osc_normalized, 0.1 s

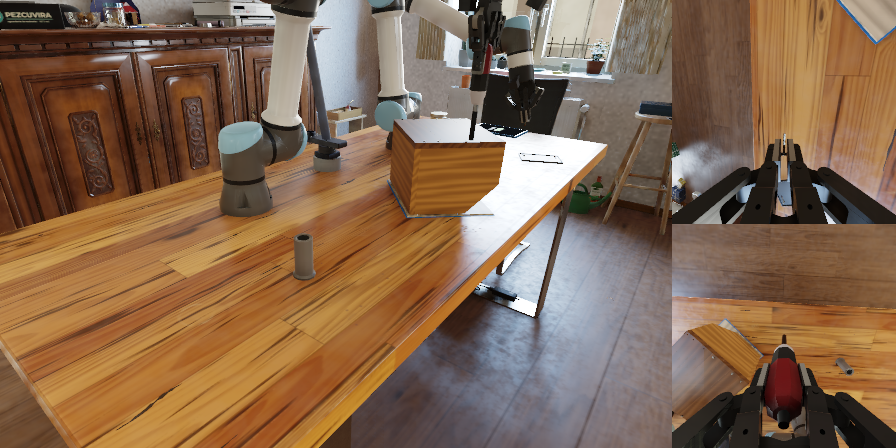R 639 -280 421, 0 0 -100, 6 -100 0, 30. L 543 361 211, 29 -7 -95, -96 -4 -29, 6. Camera 989 -1130 489, -58 69 -43, 76 64 1

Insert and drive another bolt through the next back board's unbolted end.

[0.000, 0.000, 0.000, 0.000, 0.000, 0.000, 0.53, 0.009, -0.143, 0.028, 0.060, -0.004, -0.042, 1.00]
